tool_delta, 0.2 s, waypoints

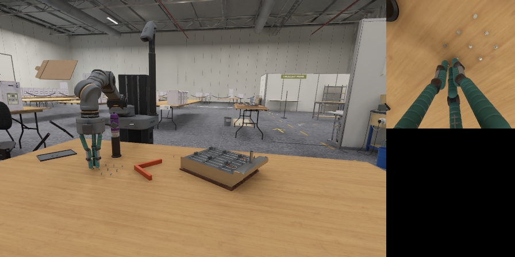R -404 302 723, 0 100 0, 98 0 -21, 13. Base. Camera 1086, 0 19 98, 100 -2 0

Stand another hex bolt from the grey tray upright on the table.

R500499509502501500501
